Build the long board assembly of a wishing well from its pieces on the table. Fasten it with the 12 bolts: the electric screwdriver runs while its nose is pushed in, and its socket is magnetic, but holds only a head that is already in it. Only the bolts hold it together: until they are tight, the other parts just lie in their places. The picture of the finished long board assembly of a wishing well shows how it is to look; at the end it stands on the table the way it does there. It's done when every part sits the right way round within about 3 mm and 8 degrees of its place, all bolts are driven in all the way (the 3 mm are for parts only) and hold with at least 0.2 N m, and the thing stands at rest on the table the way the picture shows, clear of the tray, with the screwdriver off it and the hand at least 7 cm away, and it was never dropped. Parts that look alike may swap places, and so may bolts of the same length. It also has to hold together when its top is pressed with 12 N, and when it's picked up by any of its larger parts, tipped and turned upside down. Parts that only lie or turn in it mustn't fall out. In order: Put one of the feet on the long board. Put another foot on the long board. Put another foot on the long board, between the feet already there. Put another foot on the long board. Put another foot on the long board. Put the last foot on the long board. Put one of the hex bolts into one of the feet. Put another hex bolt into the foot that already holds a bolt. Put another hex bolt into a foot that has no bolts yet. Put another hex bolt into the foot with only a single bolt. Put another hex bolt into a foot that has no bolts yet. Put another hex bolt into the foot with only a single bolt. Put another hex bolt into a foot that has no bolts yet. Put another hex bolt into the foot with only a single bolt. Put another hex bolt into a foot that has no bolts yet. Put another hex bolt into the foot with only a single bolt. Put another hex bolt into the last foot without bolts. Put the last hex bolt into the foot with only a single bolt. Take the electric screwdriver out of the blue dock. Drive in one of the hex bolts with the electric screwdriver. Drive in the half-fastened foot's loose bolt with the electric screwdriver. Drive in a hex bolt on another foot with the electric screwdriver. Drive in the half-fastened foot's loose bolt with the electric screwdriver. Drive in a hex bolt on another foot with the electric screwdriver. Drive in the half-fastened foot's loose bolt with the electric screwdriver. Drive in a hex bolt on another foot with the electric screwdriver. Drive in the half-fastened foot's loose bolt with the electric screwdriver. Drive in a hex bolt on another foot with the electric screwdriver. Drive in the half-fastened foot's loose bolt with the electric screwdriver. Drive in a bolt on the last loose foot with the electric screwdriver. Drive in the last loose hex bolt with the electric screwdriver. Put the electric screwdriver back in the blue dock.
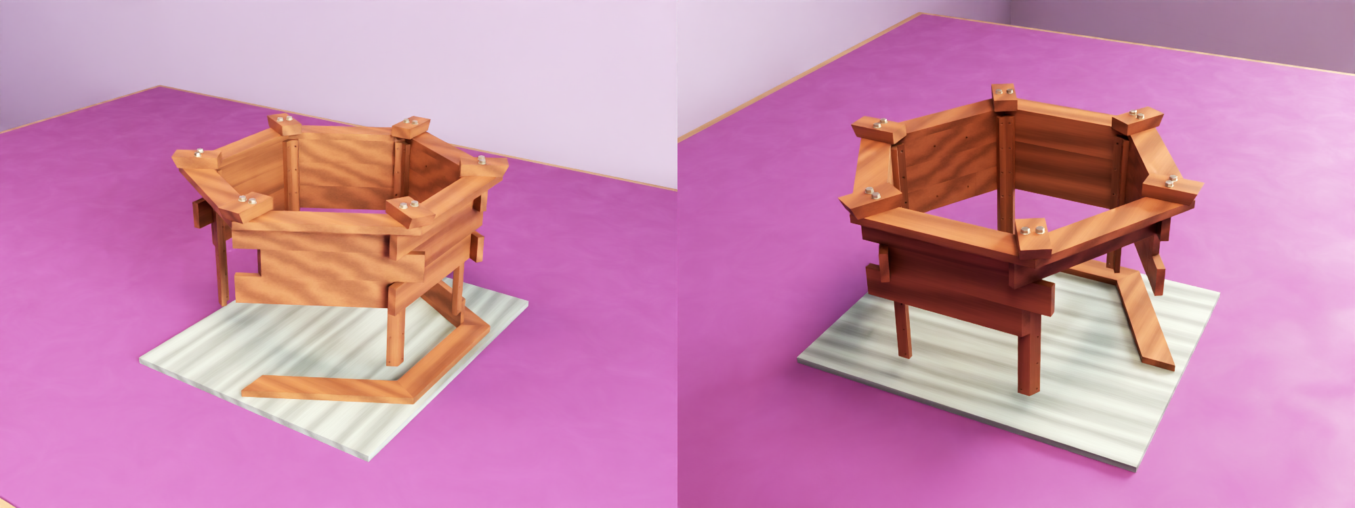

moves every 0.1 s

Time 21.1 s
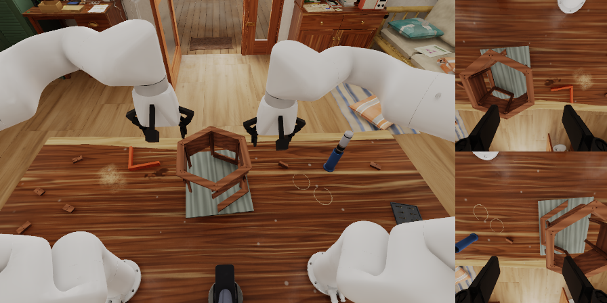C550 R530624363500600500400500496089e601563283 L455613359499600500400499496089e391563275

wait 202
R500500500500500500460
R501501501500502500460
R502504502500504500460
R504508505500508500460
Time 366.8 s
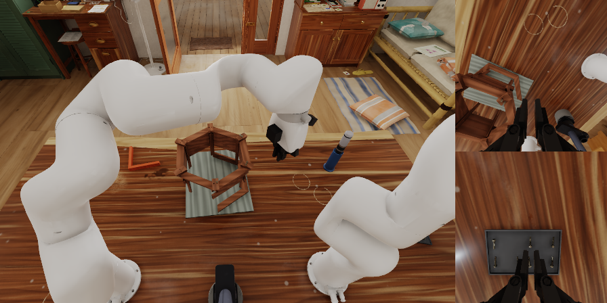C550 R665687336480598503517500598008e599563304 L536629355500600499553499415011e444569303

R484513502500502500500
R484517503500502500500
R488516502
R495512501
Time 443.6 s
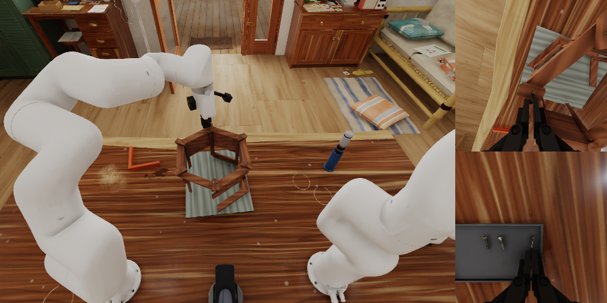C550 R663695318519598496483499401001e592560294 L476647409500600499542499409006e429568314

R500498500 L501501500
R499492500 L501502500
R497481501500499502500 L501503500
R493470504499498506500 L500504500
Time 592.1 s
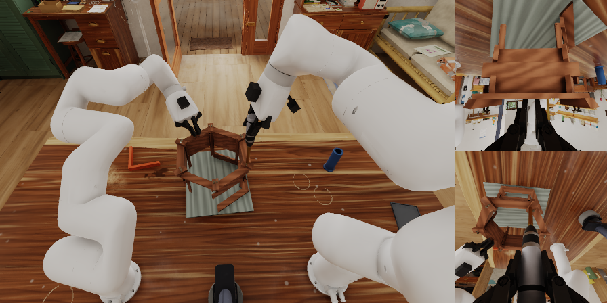C550 R515611366467594491522499402029e562564268 L467651401550555433580499559010e424593344

hold
R500504500
R500505500
hold
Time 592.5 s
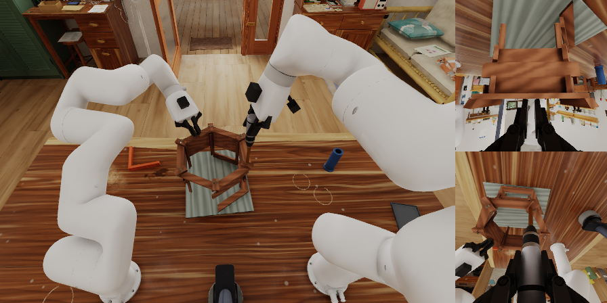C550 R515611366467594491522499402029e562564268 L467651401550555433580499559010e424593344

R500505500
hold
hold
R500505500
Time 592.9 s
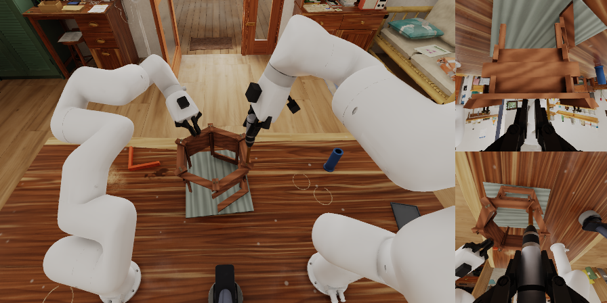C550 R515611366467594491522499402029e562564268 L467651401550555433580499559010e424593344

hold
hold
hold
hold
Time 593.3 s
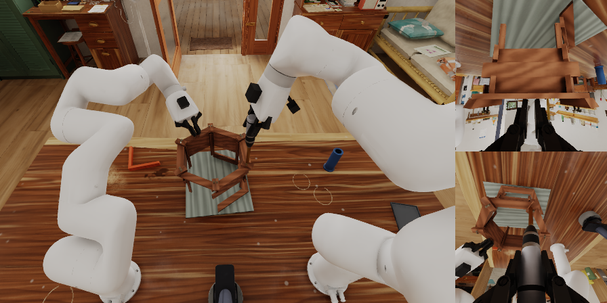C550 R515611366467594491523499403029e562564268 L467651401550555433580499559010e424593344

R500505500
hold
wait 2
R500505500
hold
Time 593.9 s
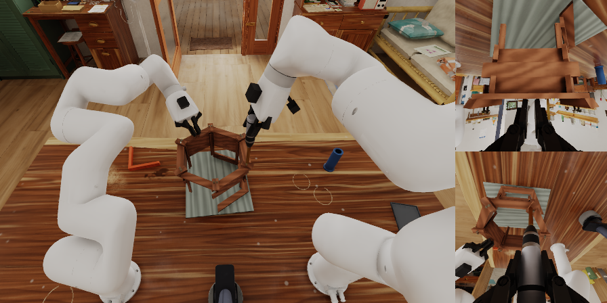C550 R515611366466594492522499402029e562564268 L467651401550555433580499559010e424593344

hold
hold
hold
hold
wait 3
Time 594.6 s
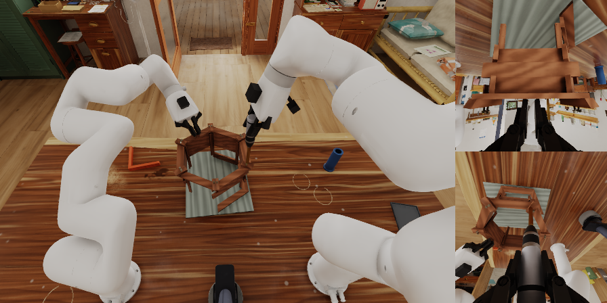C550 R515611366466594491522499402029e562564268 L467651401550555433580499559010e424593344

hold
R500503500501498500500
R500501500501496500500
R500498500501495500500
R500496500500495500500
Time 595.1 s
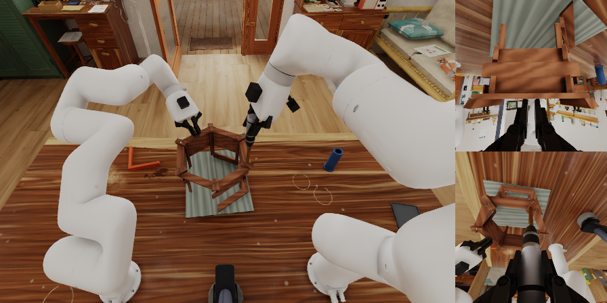C550 R515611366467594490526499403029e562564269 L467651401550555433580499559010e424593344

R500492500
R500488500500498500500
R500483500
R500484500
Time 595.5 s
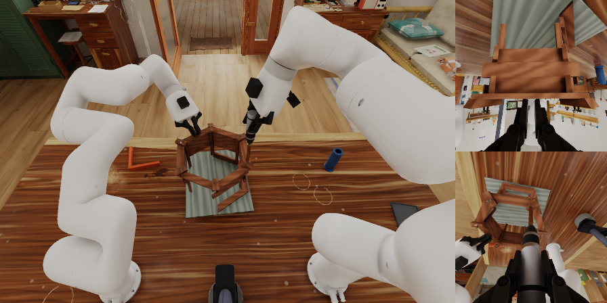C550 R515607366467594489529499404029e563563270 L467651401550555433580499559010e424593344

R500487501
R500490501
R500492499500503500500
R498491496500505500500
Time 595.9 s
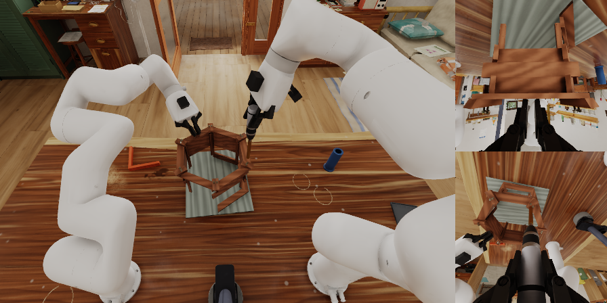C550 R515603366467594489528499404029e563563271 L467651401550555433580499559010e424593344

R497493494500506500500
R498497496499505500500
R499498498
hold
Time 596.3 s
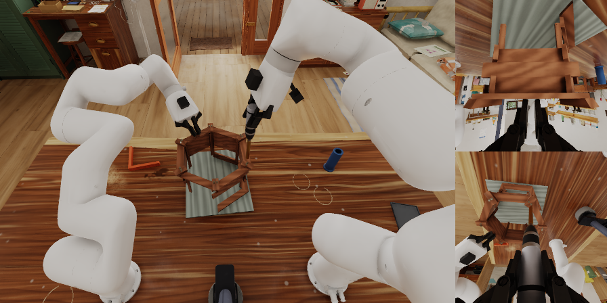C550 R514601364467594491522499402029e562564269 L467651401550555433580499559010e424593344

hold
hold
hold
hold
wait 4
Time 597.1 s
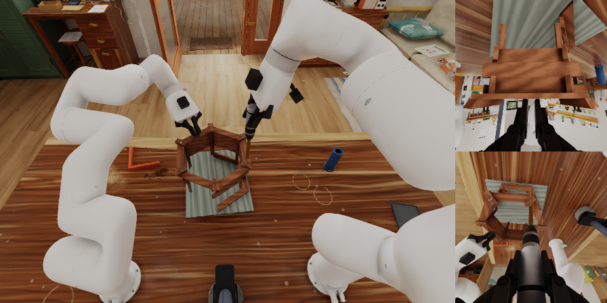C550 R514601364466594491522499402029e562564269 L467651401550555433580499559010e424593344

hold
hold
hold
hold
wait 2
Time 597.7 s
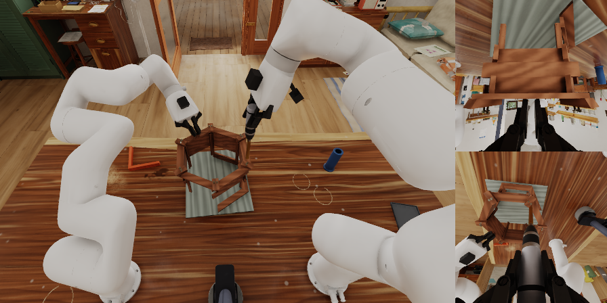C550 R514601364466594491522499402029e562564269 L467651401550555433580499559010e424593344

hold
hold
hold
hold
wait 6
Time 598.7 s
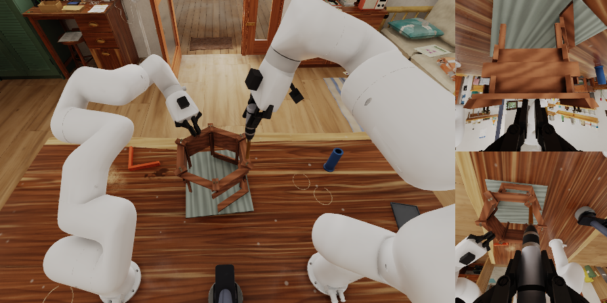C550 R514601364466594491522499402029e562564269 L467651401550555433580499559010e424593344

hold
hold
hold
hold
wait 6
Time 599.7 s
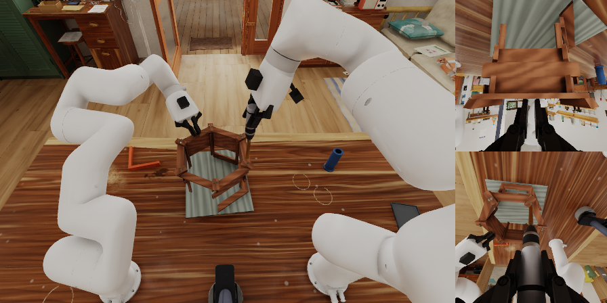C550 R514601364466594491522499402029e562564269 L467651401550555433580499559010e424593344

hold
hold
hold
hold
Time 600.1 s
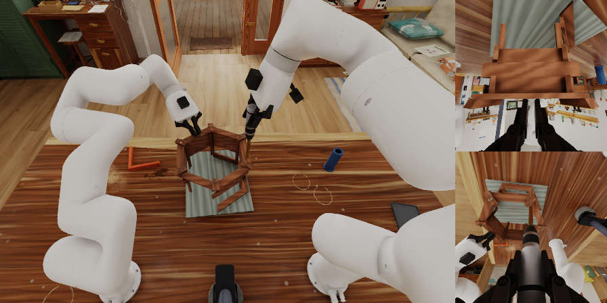C550 R514601364466594491522499402029e562564269 L467651401550555433580499559010e424593344

hold
hold
hold
hold
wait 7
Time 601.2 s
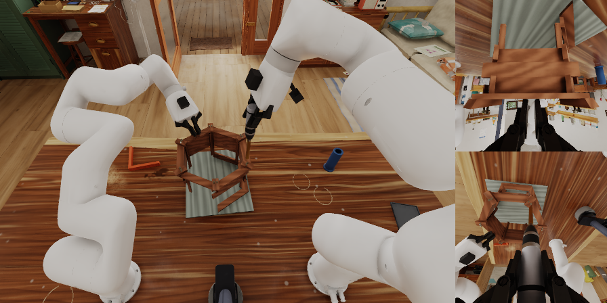C550 R514601364466594491522499402029e562564269 L467651401550555433580499559010e424593344

hold
hold
hold
hold
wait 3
